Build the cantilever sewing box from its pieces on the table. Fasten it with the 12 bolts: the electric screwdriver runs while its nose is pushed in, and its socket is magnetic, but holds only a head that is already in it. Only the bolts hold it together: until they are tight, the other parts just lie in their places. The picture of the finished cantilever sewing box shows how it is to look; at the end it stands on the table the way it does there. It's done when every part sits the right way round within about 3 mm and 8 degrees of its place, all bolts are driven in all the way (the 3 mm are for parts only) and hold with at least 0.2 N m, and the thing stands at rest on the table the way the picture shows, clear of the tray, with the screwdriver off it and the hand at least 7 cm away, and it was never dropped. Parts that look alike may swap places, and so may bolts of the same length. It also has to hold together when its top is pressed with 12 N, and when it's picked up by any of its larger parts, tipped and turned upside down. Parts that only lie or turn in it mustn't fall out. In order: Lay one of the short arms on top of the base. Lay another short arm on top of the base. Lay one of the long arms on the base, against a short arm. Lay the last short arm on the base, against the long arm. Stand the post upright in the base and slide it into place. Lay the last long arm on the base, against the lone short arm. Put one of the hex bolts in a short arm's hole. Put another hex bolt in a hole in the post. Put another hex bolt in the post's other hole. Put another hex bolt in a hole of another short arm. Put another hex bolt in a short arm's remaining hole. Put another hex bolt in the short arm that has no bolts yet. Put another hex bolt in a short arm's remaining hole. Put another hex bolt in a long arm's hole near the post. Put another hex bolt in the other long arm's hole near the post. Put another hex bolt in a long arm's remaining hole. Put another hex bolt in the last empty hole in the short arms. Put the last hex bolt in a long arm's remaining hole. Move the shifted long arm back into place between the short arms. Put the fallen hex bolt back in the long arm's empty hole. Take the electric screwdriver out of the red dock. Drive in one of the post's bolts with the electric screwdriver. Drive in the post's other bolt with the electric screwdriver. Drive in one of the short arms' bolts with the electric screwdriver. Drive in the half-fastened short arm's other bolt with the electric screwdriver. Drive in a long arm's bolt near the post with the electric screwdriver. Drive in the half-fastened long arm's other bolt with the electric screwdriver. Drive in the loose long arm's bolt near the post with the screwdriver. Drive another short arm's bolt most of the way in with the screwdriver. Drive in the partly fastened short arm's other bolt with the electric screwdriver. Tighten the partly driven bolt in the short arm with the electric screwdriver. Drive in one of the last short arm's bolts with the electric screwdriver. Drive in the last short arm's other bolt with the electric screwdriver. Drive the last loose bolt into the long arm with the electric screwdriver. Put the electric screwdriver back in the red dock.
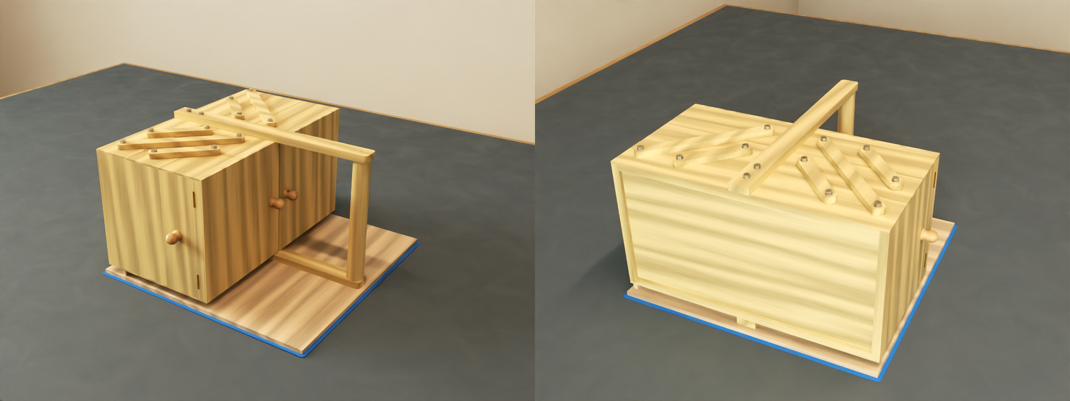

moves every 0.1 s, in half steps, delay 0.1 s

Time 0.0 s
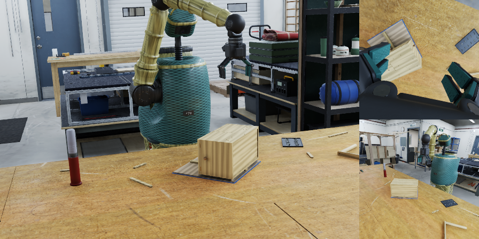C513 R562564731500600500597500526112e483473815

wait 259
R500502502e495500493
R501504504502500502500e485500480
R501508504504498503500e473502462
R501510504504498503500e460504448
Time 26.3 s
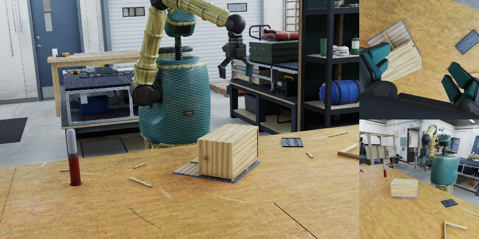C513 R562565731499600501597501526112e481473813

R501508506e450508437
Re443512430
Re441516428
R501496496e443518430
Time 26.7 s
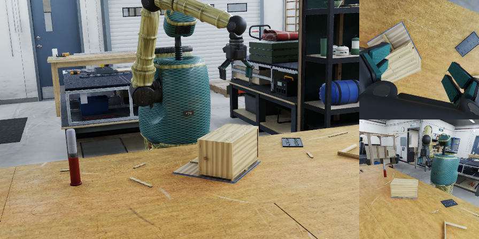C513 R562566732498600502596502527112e471474801

R499494494498500498500e448520437
R499492494e454518450
R499492496498502498500e467514463
R500494498498502498500
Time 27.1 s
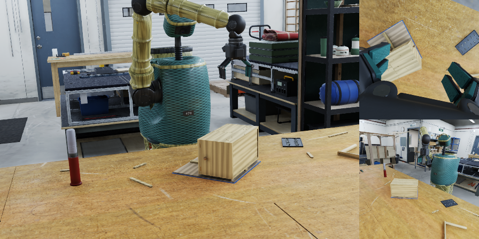C513 R562565731499600501596501527112e461478788

R500498500
hold
hold
hold
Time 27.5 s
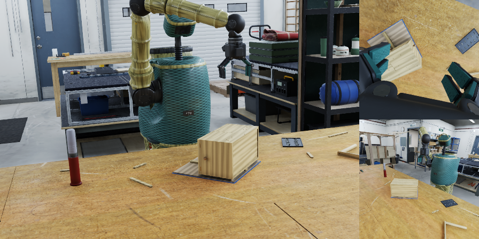C513 R562564731500600500597500526112e458479786

hold
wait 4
R504500501 B500500504
R511500506500498500500 B500500510
R521500511500496500500e511504493 B500500517
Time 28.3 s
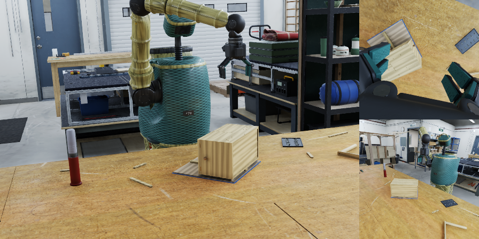C513 R562564731500600500597500526112e459479786

R528500514500494500500 B500500524
R530500514500494500500 B500500531
R530500516500494500500 B500500538
R530500520500494500500 B500500544
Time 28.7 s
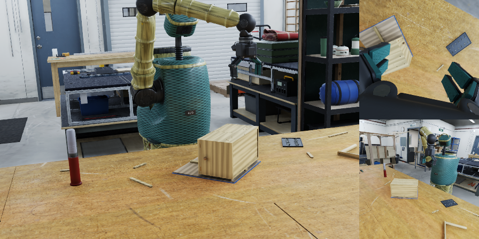C513 R577564738500600500593500536112e468480783

R528500520500494500500 B500500550
R526500518500494500500 B500500555
R524500519500494500500 B500500560
R521500521 B500500565
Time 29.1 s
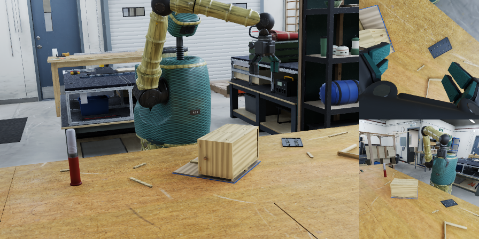C513 R601564756500600500585500553112e487480781

R517498520498496500500 B500500570
R516500518498494500500 B500500574
R514500518 B500500577
R512500516500498500500e510506497 B500500579
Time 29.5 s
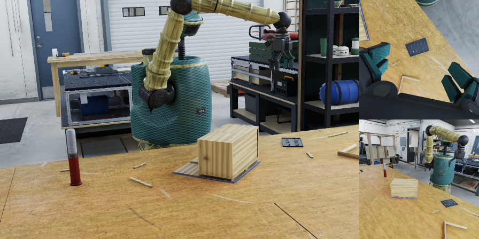C513 R627564785500600499569501572112e510480783

R508500515500498500500 B500500582
R506500513502496500500 B500500584
R504500513 B500500585
R503500508500498498500 B500500586
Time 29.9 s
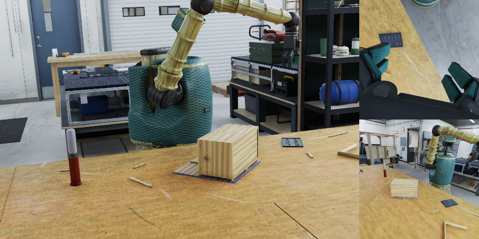C513 R646564822499600500548501588112e534482790

R501500506 B500500586
R499498504 B500500586
B500500585
R498500498 B500500583
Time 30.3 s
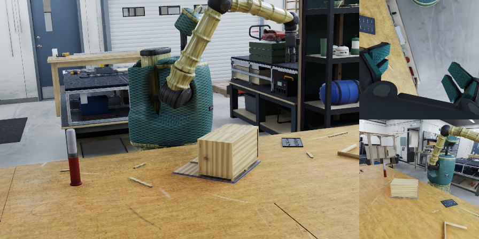C513 R655564864500600500523500597112e554482803

R499500492500502500500 B500500580
R499498490 B500500578
R502498488500502500500 B500500575
R502500486500502500500 B500500571
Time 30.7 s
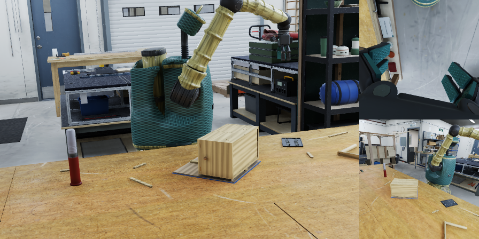C513 R654564901500600500500500600112e570481818

R502500482500504500500 B500500567
R505500480 B500500562
R507500481500504500500 B500500557
R507500477500504500500 B500500551
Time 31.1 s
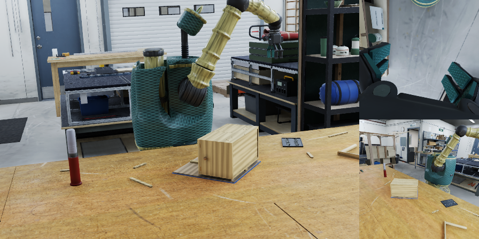C513 R647564929500600500482501598112e580481832

R507500475500504500500 B500500546
R510498471500506500500 B500500540
R512498471500506500500 B500500533
R514498472500506500500 B500500526
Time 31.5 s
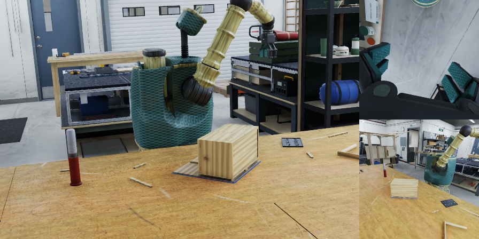C513 R640564944500600499472501596112e585480841

R514500470500506500500 B500500520
R514500470500506500500 B500500513
R514500470500506500500e505500474 B500500506
R514498470500506500500 B505500501
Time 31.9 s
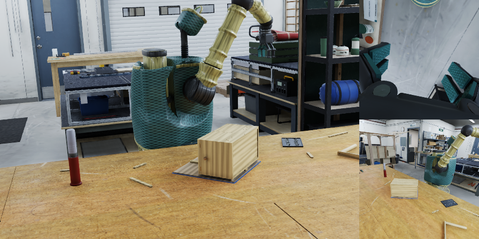C513 R639564947500600500470501595112e586479842

R514500474500506500500 B515500500
R512502483 B528500500
R509504493 B540500499
B550500499
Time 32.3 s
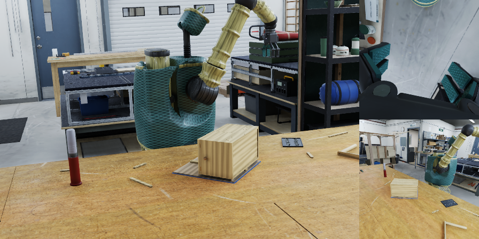C513 R647564944501600500473500596112e593479840

B557500500
R502502502 B562500500
B565500500
B564500500
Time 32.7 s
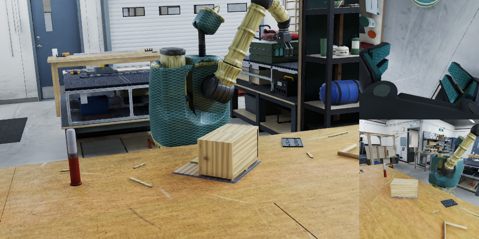C513 R670564949500600500473500596112e616479846

B560500500
B554500500
B545500500
B534500500
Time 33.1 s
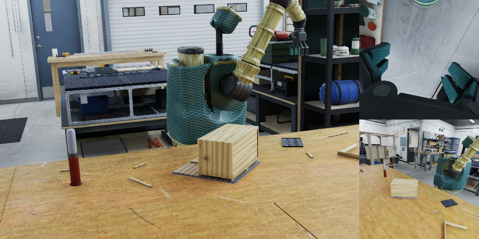C513 R695564956500600500473500596112e640479852

B522500500
hold
R496498497 B502500496
R499498490500502500500 B499500490
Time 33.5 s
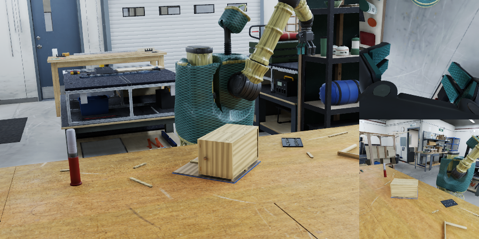C513 R705565959500600499474500596112e650479855

R509498479500504500500 B499500482
R514500470500506500500 B499500475
R512498467500506500500 B500500468
R510498467500506500500 B500500461
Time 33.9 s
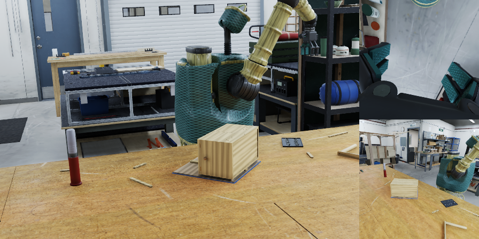C513 R709564948500600499481501598112e648479848

R511500465500508500500 B499500454
R509500465500508500500e497498473 B499500449
R504498468500506500500 B500500443
R506500471500504500500 B500500437
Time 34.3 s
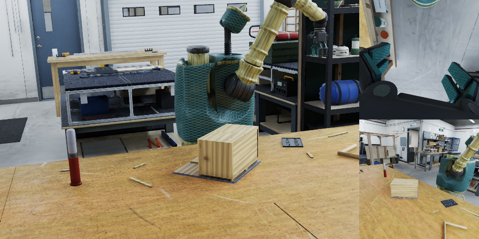C513 R716564920500600500499500600112e640478832

R504500472500504500500 B500500433
R499498474500504498500 B500500429
R499498478500504500500 B500500424
R499500478500504500500 B500500421
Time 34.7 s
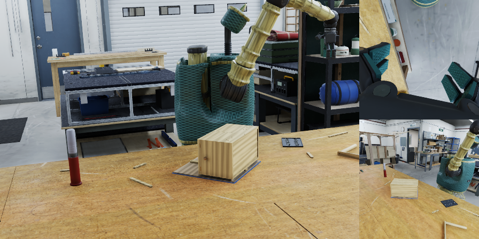C513 R718564883500600500522500598112e624478813

R497500479500504500500 B500500419
R496498485498504500500 B500500417
R495498491 B500500415
R497500494 B500500414
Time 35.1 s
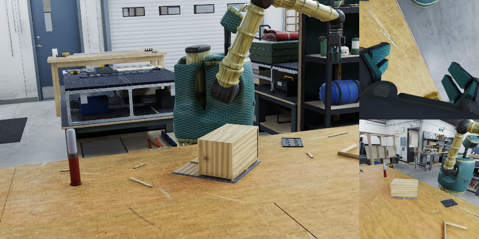C513 R710564841500600500547500588112e601478799

R497500494500502500500 B500500414
B500500415
B500500416
R503500506 B500500418
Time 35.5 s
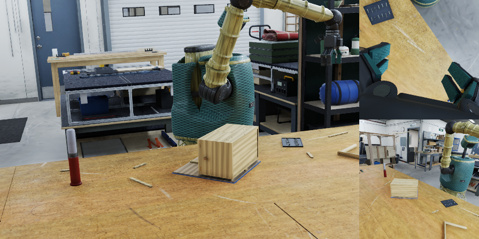C513 R691564803500600500569500572112e575477791

R505500507500498500500 B500500420
R507500507 B500500423
R509500509500498500500 B500500426
R511498511498496500500e508502499 B500500430
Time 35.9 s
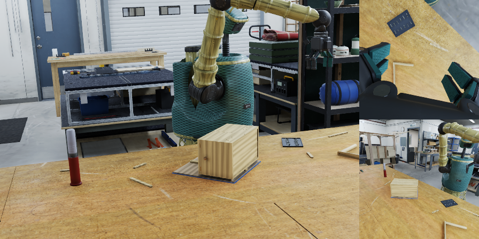C513 R667564775500600500584500555112e551478790

R514498514 B500500435
R518500515500496500500 B500500440
R520500515500496500500 B500500445
R522500515500496500500 B500500451
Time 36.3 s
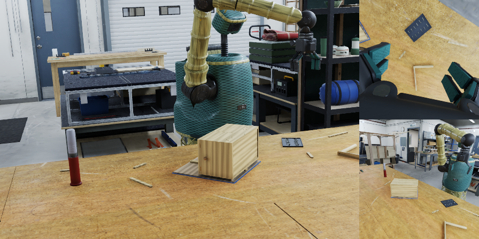C513 R645564759500600500592501539112e534478794

R524500515500494500500 B500500457
R528500516500494500500 B500500464
R530500516500494500500 B500500471
R532500516500494500500 B500500478
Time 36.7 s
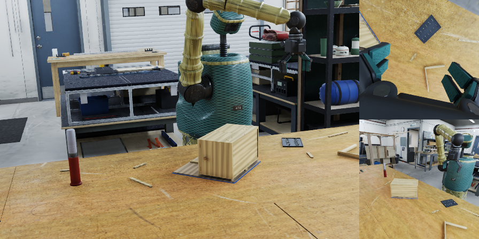C513 R632564751500600500595500531112e525478798

R532500516500494500500e521504495 B500500485
R534500519500494500500 B500500493
R534500519500494500500
R528500516500494500500
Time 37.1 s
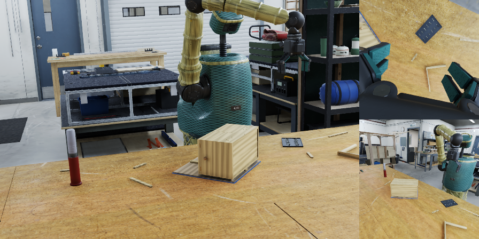C513 R632564751500600500595500531112e525479799

R519500511
R507500505
R504500503500498500500
hold
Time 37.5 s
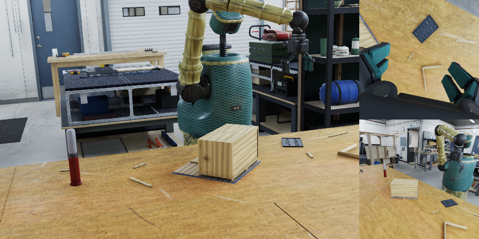C513 R636564753499600500594501533112e529479800

hold
hold
hold
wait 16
R500494500
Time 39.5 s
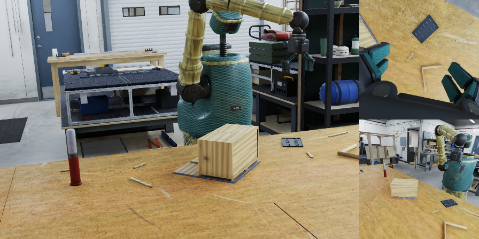C513 R636564753499600500594501534112e529479800

R500490498
R503492496
R503498494500502500500
R504508488500504500500
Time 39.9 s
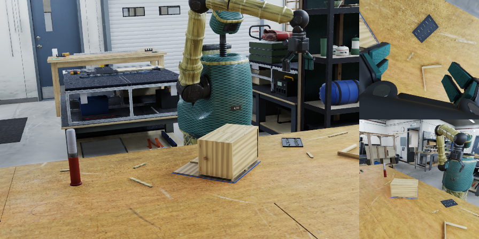C513 R637563753499600500594501534112e529479800

R502522482500506500490
R503546474500508500500
R504568468500510500480
R505578460500510500500e522522469
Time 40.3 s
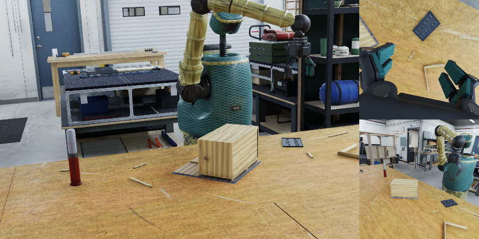C513 R637570748499600500596501529098e531480798

R504580458498510500486
R504582456498512500500
R506582458500512500486e529530462
R507584459500510500500
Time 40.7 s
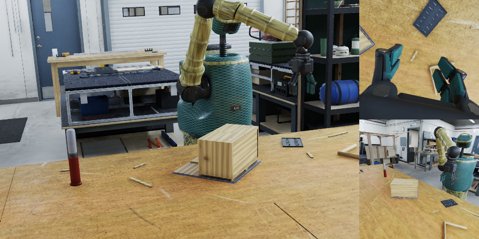C513 R638587739499600500598501521071e538485791

R507588459498510498489
R509588459498512498500
R510586457498512500492e536540460
R510588453498512500500
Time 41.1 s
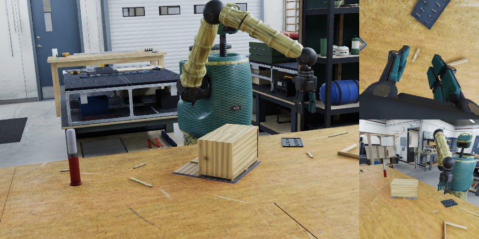C513 R640606730499600500599500513045e545493783

R510588453498510500500
R509586459498510500500
R507580463498510500500
R504572468500510498500
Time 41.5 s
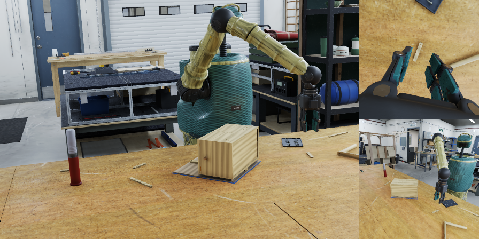C513 R642625721499600500600501505040e553503774

R503558474500508498500e516536472
R502542484498504500500
R503532492498502500500
R502518498
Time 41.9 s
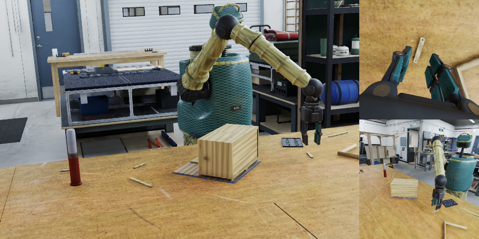C513 R642637716500600500600500500040e558511769

R500510500
hold
R500500502
hold
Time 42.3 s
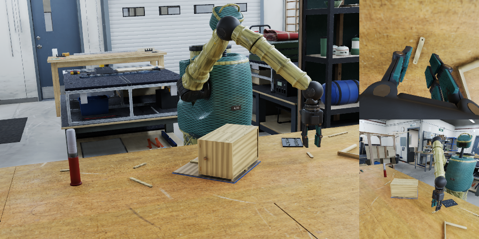C513 R643639716500600500600500500040e559512768

hold
hold
R500500500
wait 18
R500502502500500500495
R500510502
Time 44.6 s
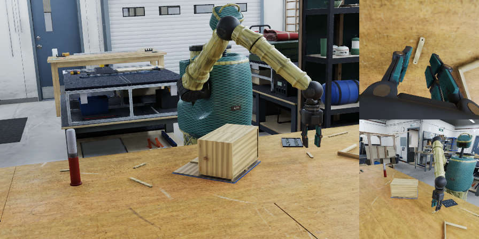C513 R643639716500600500600500500040e559512768

R499520504500500500491
R499532506
R497538510500502500500
R497538508500502500496
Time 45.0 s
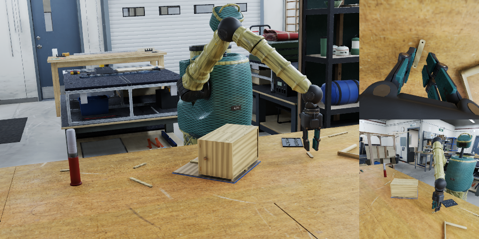C513 R642644717500600500600500500026e561513767

R499530504e505514491
R500520500
R500510500
R500502500
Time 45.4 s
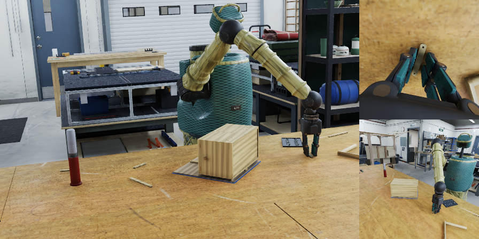C513 R642650718500600500600500499022e562516766

hold
hold
hold
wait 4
R500500500500500500478
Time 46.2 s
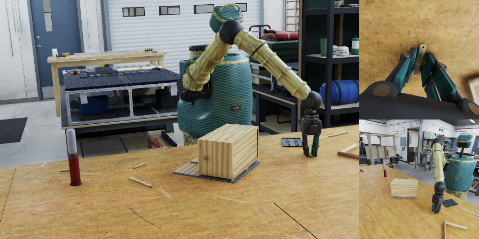C513 R642650718500600500600500499022e562516766

hold
hold
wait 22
R500498500
R500492500
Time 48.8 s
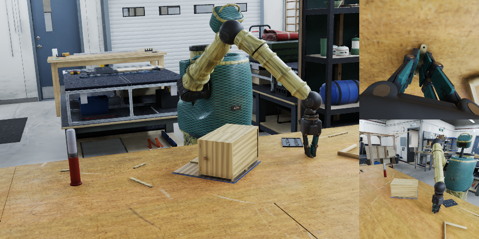C513 R642650718500600500600500499012e562516766

R500480502e500480500
R500466502e500466500
R500454500e502454498
R500450500e502448498
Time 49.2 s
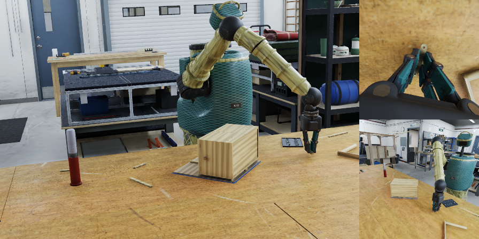C513 R642645718500600500600500499012e562512766

R500440500e502438498
R500434502e503430496
R500430500e503424492
R500430500e506420489
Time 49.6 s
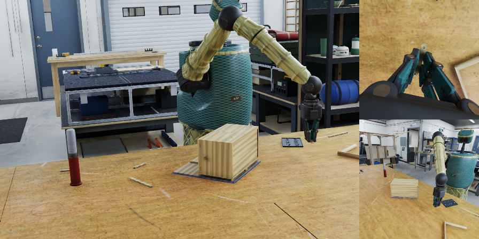C513 R642632718500600500600500499012e562501767

R500432500e506418485
R502438500e509418481
R502446500e511422477
R500456500e511428475
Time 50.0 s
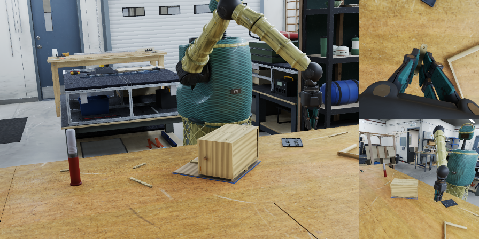C513 R642617718500600500600500499012e561489769

R500466500e511436475
R500478500e511450475
R500490500e511466477
Re508478483
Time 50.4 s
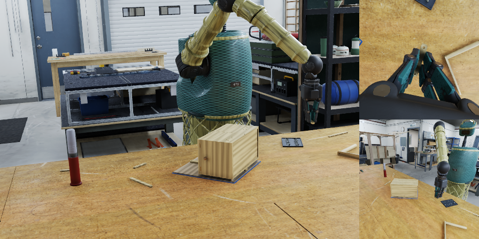C513 R642611718500600500600500499012e561480768

hold
hold
hold
hold
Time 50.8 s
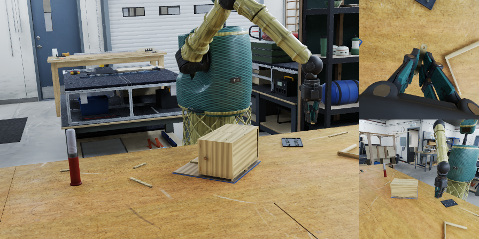C513 R642611718500600500600500499012e562477766

hold
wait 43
R500496500
R500490500
R496480499500500502500
